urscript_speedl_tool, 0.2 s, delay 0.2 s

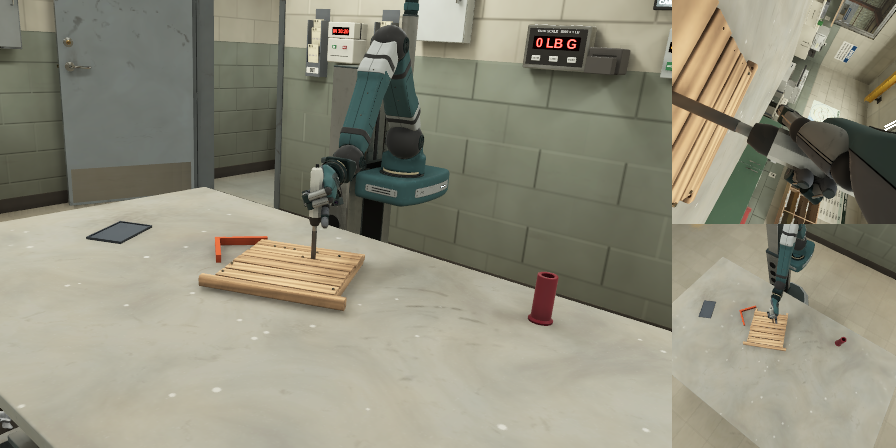R -74 347 1243, -84 35 -42, 41 -10 -90, 0, tips 65 96 79, 21 32 68, 4 34 60. Base. Camera 501, 2 29 96, 100 -6 0

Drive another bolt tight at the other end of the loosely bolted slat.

speedl(in_tool([-0.063, 0.083, -0.023, -0.10, 0.03, -0.01]), a=5)
rq_move(255)
set_thumb([0.000, 0.000, 0.000])
set_index([0.000, 0.000, 0.000])
set_middle([0.000, 0.000, 0.000])
set_base([0.000, 0.000, 0.00])
